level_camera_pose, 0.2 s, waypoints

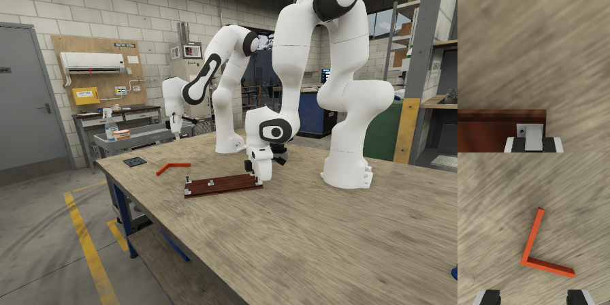R -277 237 1091, 0 100 0, 14 0 -99, 55. L 96 370 792, 0 100 0, 14 0 -99, 12. Camera 1168, -2 30 95, 100 7 0
R431559523500600500514500401055 L524593448500600500514500401012

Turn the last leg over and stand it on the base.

L524592448500600500514500401009
